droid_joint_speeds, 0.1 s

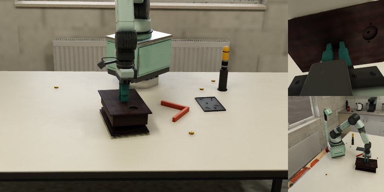R joints 58 45 8 112 -20 24 -93, 275 -386 109, -1 -3 -100, 85 -52 1, 18. Camera 1315 -1418 710, -62 69 -38, 74 68 2

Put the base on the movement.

[-0.02, 0.02, -0.02, 0.02, -0.01, -0.04, 0.02, 1.00]
